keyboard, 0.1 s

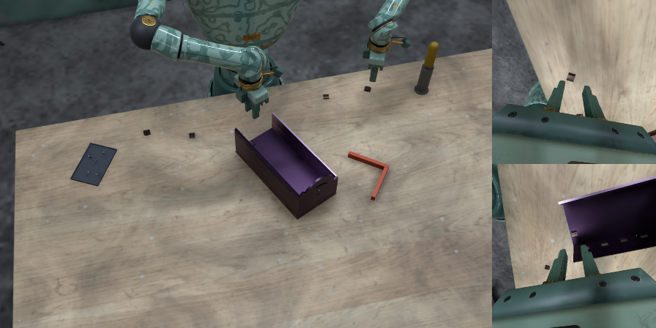R -26 1446 1237, 1 100 0, 59 0 -81, 27. L 378 1534 1464, 0 100 0, -21 0 -98, 34. Base. Camera 1621, -2 81 58, 100 3 0

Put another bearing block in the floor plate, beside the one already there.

L> f8 e1
